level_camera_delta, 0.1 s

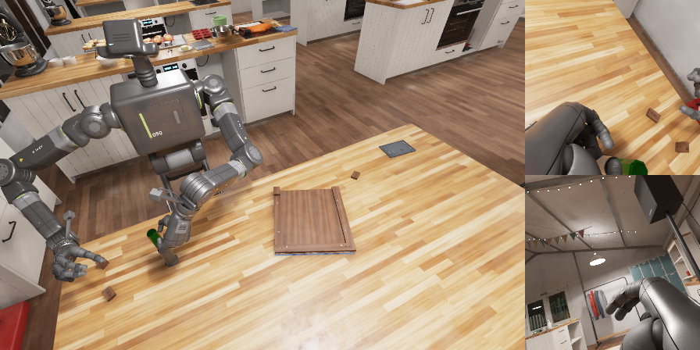R -536 645 342, 96 14 -22, -8 -64 -76, 48, tips 15 15 125, 23 78 125, 6 79 125, -10 40 66, -22 39 60. L -363 642 429, -75 58 31, -4 -51 86, 5, tips 17 -32 107, 18 -61 107, 6 -43 74, -10 -41 66, -21 -39 60. Base. Camera 850, -5 69 72, 100 7 0

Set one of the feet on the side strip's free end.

R496499500489485511501t500500500i500500500m500500500r500500500l501500500 L500500500t500500500i500500500m500500500r500500499l501500500 B500500500
